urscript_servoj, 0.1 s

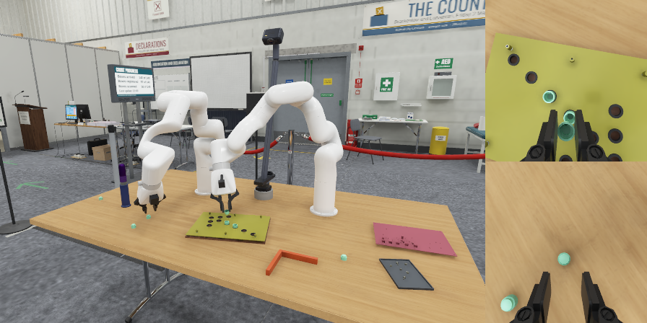R joints 20 23 -10 116 -20 66 143, 491 -332 69, -30 -43 -85, -85 52 3, 34. L joints 98 20 -45 125 -16 44 93, 398 -2 94, 32 29 -90, 48 -87 -11, 19. Camera 1371 569 547, -87 -44 -23, -45 89 -1
servoj([0.3455, 0.4027, -0.1763, 2.0213, -0.3508, 1.1467, 2.4949]) # right
rq_move(157) # right
servoj([1.7068, 0.3522, -0.7933, 2.1826, -0.2866, 0.7744, 1.6245]) # left
rq_move(202) # left

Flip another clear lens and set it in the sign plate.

servoj([0.3651, 0.4263, -0.1891, 2.0311, -0.4084, 1.1425, 2.5256]) # right
servoj([1.8269, 0.4314, -0.8266, 2.2303, -0.4575, 0.6098, 1.8114]) # left
rq_move(228) # left
